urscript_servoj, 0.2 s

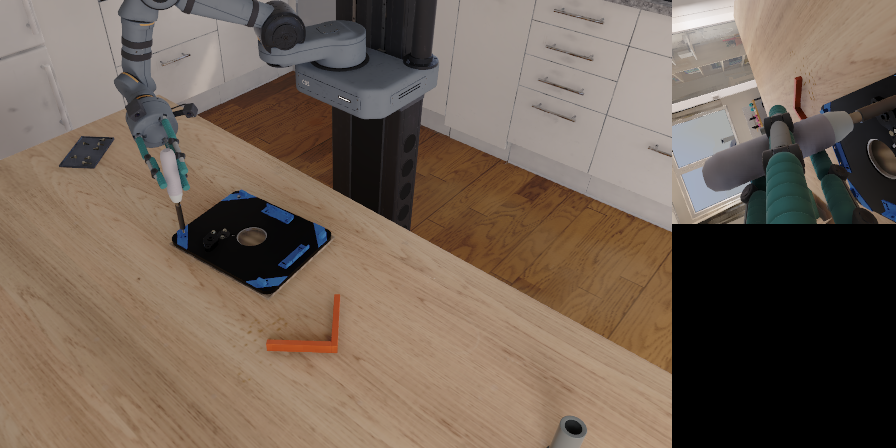R joints 22 6 56 110 51 91 -133, 610 42 941, 33 90 -28, 39 -40 -83, 45. Torso joints 732. Base. Camera 1131 963 1651, -57 -52 -64, -67 74 0
servoj([0.3905, 0.1038, 0.9721, 1.9242, 0.8983, 1.5820, -2.3149])
rq_move(166)
set_torso([0.732])
set_base([0.000, 0.000, 0.0000])

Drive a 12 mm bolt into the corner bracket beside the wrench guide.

servoj([0.3902, 0.1043, 0.9818, 1.9206, 0.9002, 1.5805, -2.3206])
rq_move(195)
